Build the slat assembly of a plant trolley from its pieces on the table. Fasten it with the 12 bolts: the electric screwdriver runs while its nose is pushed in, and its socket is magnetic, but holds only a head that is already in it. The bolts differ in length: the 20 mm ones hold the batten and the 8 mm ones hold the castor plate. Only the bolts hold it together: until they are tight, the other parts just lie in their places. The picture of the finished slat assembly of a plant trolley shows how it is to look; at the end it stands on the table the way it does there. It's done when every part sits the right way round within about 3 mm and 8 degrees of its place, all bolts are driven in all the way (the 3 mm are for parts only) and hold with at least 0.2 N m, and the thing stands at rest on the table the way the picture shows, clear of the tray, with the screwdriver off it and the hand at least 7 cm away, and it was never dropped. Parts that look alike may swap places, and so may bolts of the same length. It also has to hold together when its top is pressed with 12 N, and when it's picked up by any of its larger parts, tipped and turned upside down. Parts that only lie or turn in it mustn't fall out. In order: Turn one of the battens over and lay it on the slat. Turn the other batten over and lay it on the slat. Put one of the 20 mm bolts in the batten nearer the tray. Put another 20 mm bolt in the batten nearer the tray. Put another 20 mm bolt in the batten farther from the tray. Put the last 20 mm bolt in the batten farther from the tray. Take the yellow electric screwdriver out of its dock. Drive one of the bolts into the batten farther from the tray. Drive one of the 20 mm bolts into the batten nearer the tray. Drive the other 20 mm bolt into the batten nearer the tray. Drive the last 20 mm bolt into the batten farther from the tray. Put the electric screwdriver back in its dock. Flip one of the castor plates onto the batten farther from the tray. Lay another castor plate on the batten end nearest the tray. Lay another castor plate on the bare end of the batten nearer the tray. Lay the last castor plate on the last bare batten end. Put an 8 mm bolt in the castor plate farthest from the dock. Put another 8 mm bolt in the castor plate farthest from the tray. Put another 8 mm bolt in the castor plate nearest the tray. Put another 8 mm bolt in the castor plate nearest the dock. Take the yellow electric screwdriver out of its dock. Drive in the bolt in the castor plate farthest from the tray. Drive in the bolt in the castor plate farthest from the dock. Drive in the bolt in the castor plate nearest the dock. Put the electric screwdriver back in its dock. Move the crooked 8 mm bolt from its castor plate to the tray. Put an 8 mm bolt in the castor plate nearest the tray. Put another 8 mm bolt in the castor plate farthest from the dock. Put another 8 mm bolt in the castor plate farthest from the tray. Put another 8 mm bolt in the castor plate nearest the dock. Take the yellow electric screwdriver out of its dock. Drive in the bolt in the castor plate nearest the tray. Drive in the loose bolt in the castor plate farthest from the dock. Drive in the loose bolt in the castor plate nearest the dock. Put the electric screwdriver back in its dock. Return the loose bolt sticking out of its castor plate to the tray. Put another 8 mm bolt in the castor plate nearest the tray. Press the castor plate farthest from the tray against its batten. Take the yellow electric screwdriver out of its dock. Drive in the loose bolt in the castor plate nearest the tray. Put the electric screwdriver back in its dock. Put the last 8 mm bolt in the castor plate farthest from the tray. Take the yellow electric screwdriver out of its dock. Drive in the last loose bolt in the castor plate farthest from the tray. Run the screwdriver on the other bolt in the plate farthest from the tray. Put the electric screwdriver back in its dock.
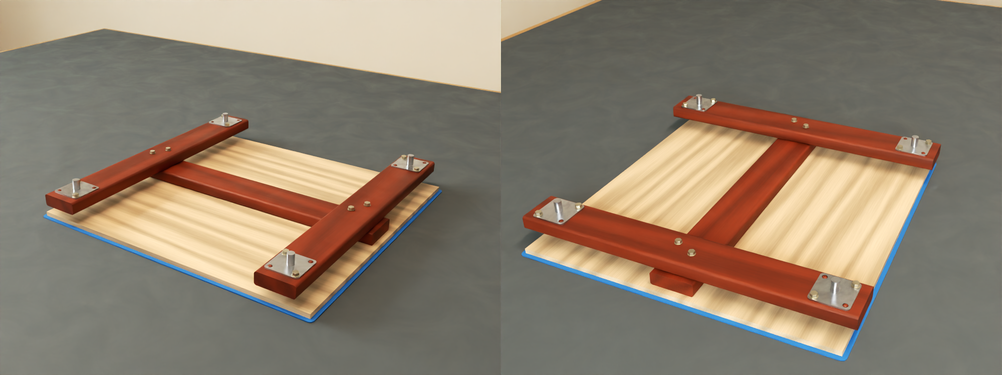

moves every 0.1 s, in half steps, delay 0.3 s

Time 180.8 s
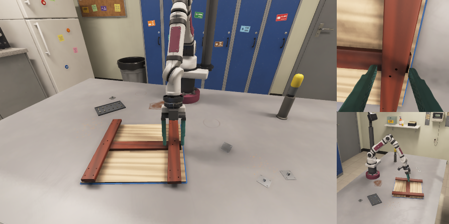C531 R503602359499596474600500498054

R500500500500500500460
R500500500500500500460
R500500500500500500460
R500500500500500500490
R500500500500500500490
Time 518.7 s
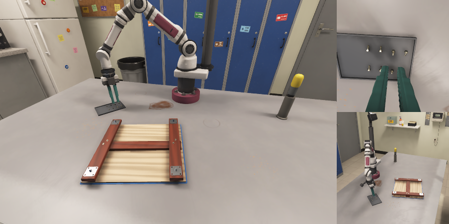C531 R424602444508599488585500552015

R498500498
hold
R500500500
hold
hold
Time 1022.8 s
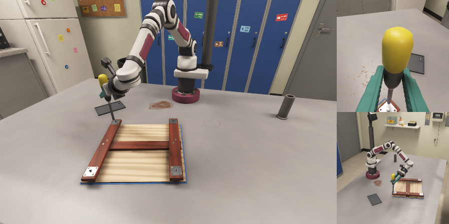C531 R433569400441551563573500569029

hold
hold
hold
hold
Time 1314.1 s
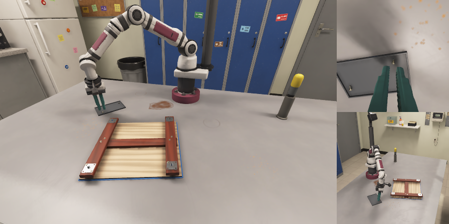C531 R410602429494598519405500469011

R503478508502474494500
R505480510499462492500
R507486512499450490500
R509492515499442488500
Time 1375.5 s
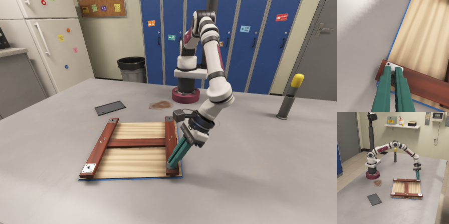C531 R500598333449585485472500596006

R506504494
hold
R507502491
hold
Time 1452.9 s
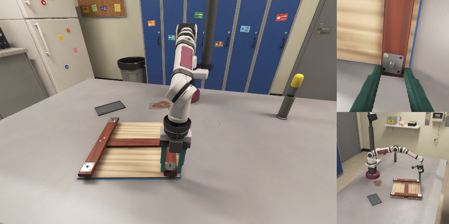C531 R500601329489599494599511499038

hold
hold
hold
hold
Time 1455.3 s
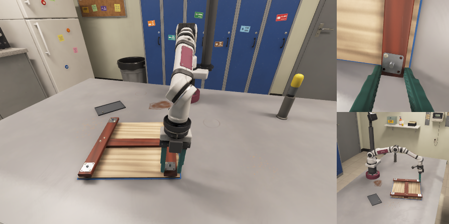C531 R500601329489599494599511499038

hold
hold
hold
hold
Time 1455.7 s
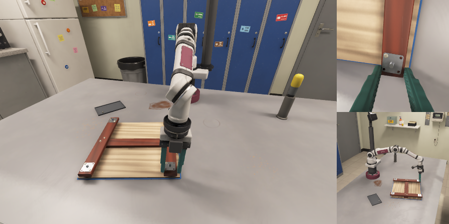C531 R500601329489599494599511499038

hold
hold
hold
hold
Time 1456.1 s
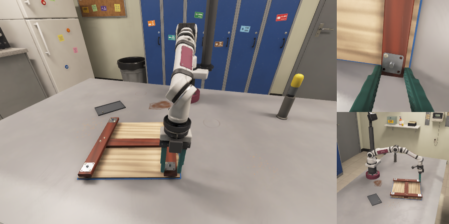C531 R500601329489599494599511499038

hold
hold
hold
hold
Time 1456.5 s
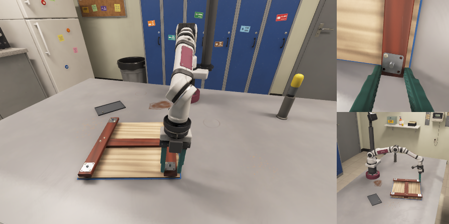C531 R500601329489599494599511499038

hold
hold
hold
hold
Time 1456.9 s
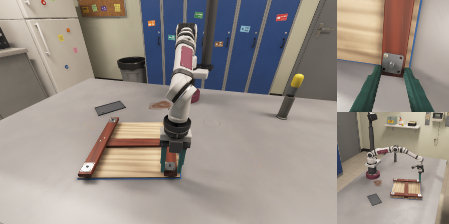C531 R500601329489599494599511499038

hold
hold
hold
hold
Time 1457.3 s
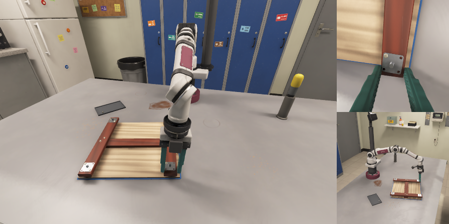C531 R500601329489599494599511499038

hold
hold
hold
hold
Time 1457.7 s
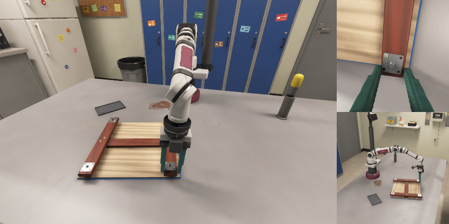C531 R500601329489599494599511499038

hold
hold
hold
hold
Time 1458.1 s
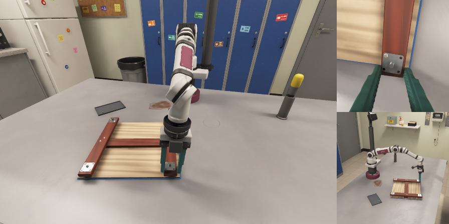C531 R500601329489599494599511499038

hold
hold
hold
hold
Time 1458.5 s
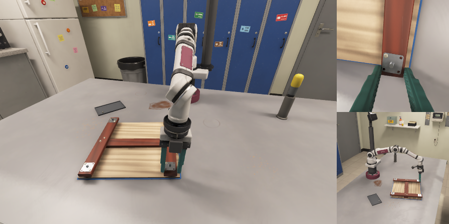C531 R500601329489599494599511499038

hold
hold
hold
hold
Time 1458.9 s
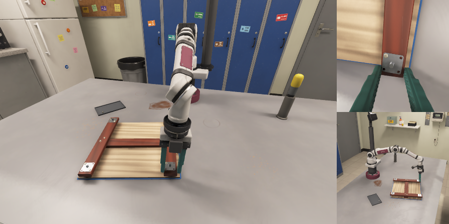C531 R500601329489599494599511499038

hold
hold
hold
hold
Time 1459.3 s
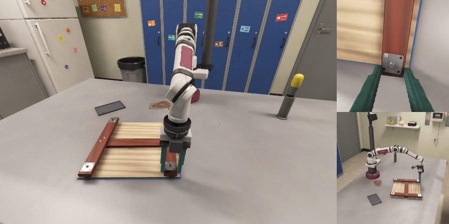C531 R500601329489599494599511499038

hold
hold
hold
hold
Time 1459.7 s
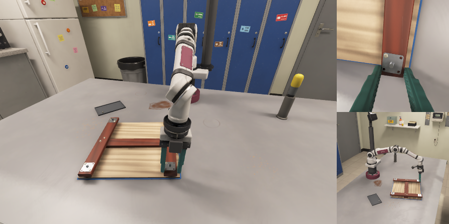C531 R500601329489599494599511500038

hold
hold
hold
hold
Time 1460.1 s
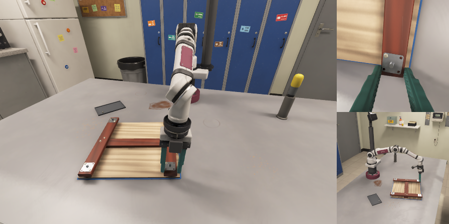C531 R500601329489599494599511500038

hold
hold
hold
hold
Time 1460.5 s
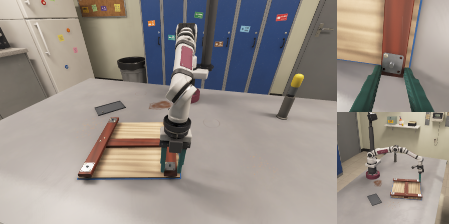C531 R500601329489599494599511500038

hold
hold
hold
hold
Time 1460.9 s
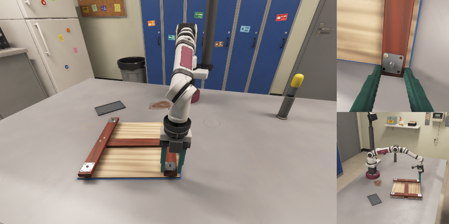C531 R500601329489599494599511500038

hold
hold
hold
hold
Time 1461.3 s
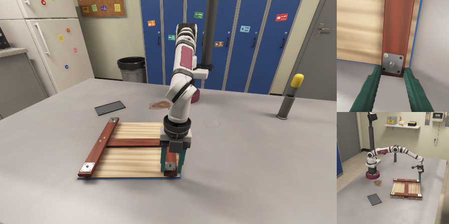C531 R500601329489599494599511500038

hold
R500502500500500500486
hold
hold
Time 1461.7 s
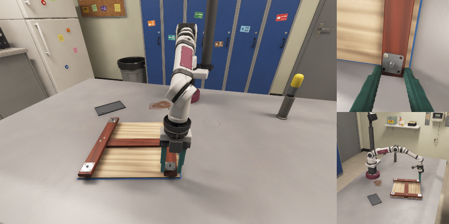C531 R500601329489599494599511500038

hold
hold
hold
hold
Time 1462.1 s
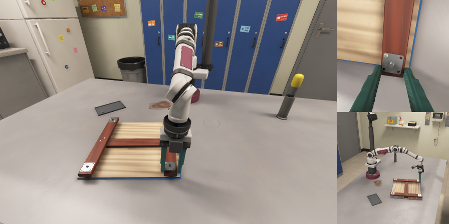C531 R500601329489599494599511500038

hold
hold
hold
hold
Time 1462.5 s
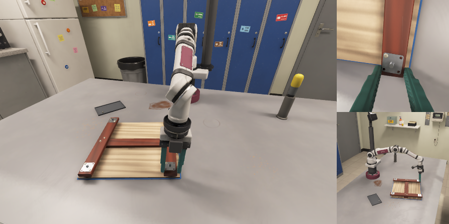C531 R500601329489599494599511500038

hold
hold
hold
hold
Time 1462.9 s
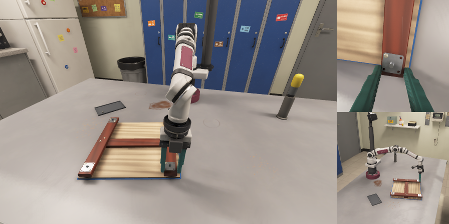C531 R500601329489599494599511500038

hold
hold
hold
hold
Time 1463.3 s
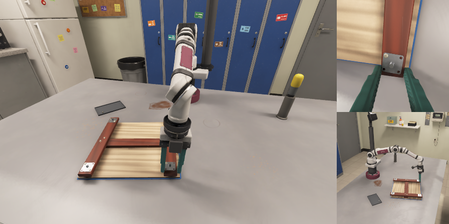C531 R500601329489599494599511500038

hold
hold
hold
hold
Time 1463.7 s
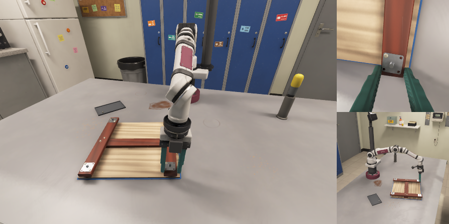C531 R500601329489599494599511500038

hold
hold
hold
hold
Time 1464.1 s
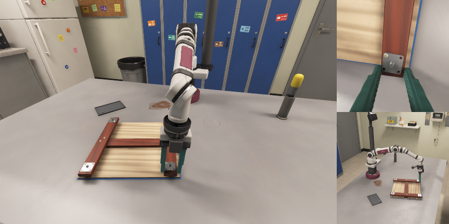C531 R500601329489599494599511500038

hold
hold
hold
hold
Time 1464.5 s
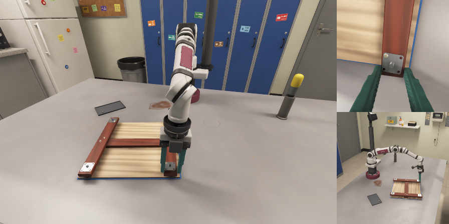C531 R500601329489599494599511500038

hold
hold
hold
hold
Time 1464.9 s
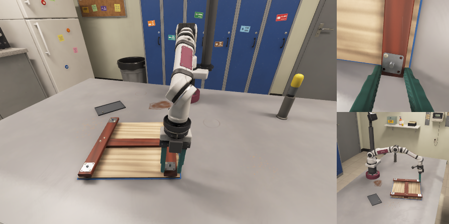C531 R500601329489599494599511500038

hold
hold
hold
hold
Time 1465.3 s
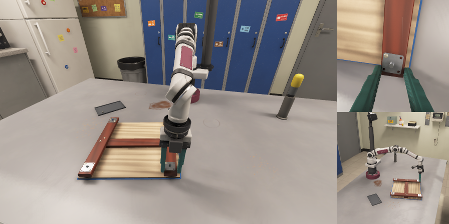C531 R500601329489599494599511500038

hold
hold
hold
hold
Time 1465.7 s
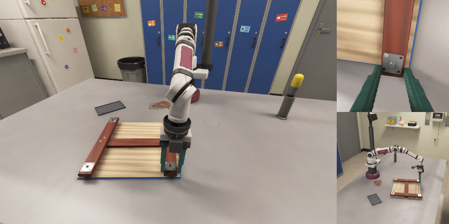C531 R500601329489599494599511500038

hold
hold
hold
hold
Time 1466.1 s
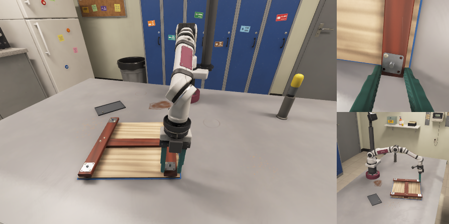C531 R500601329489599494599511500038

hold
hold
hold
hold
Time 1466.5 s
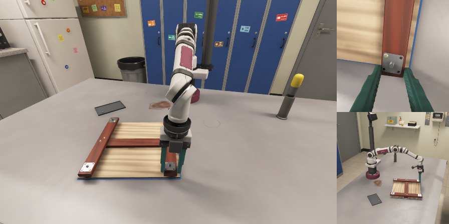C531 R500601329489599494599511500038

hold
hold
hold
hold
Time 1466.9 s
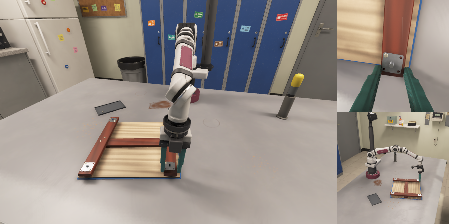C531 R500601329489599494599511500038

hold
hold
hold
hold
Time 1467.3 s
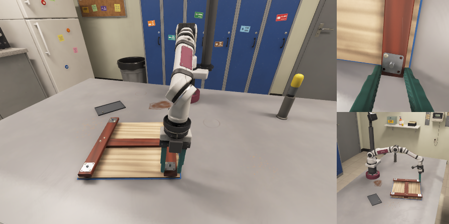C531 R500601329489599494599511500038

hold
hold
hold
hold
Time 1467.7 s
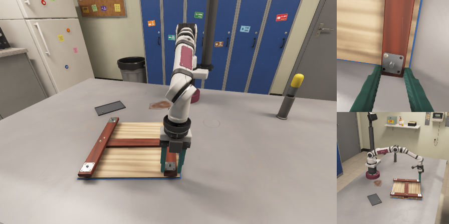C531 R500601329490599494599510500038

R500502498
R500502498500498500500
R500502498500496500500
R500502498500494500500
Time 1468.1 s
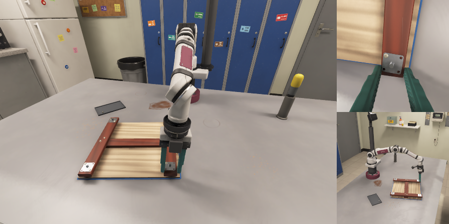C531 R500601329490599494599510500038

R502502498500494500500
R502504498498494500500
R502504498498494500500
R502504498500494500500
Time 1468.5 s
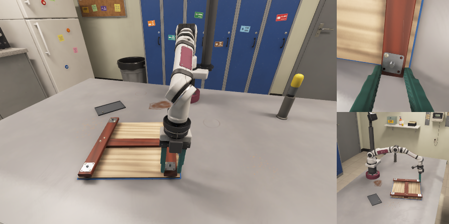C531 R500601329490599494599510502038

R502504498500492500500
hold
R502502500500494500500
R502502500500494500500
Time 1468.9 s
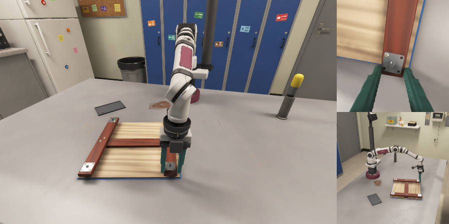C531 R500601329490599494599510505038

R502502500500494500500
hold
R504502500500496500500
hold
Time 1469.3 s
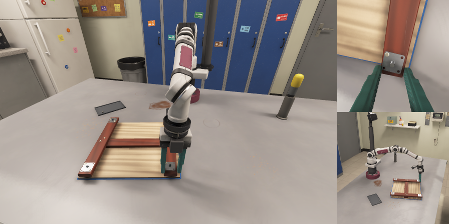C531 R500601328490599493599511508038

hold
hold
hold
hold
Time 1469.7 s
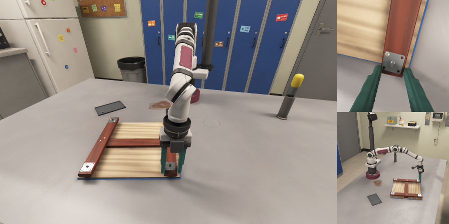C531 R500601328490599493599511509038

hold
hold
hold
hold
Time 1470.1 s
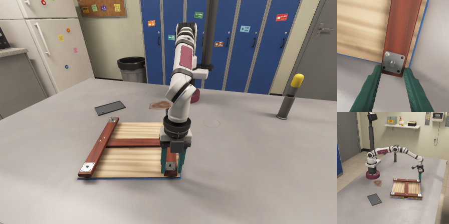C531 R500601328490599493599511509038

hold
hold
hold
hold
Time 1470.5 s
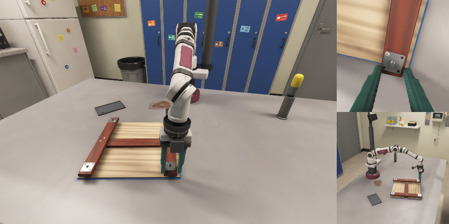C531 R500601328490599493599511509038

hold
hold
hold
hold
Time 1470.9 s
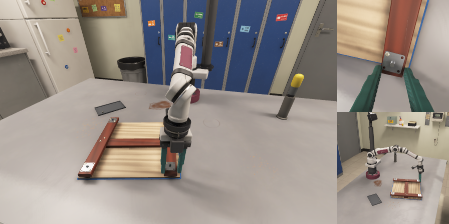C531 R500601328490599493599511509038

hold
hold
hold
hold
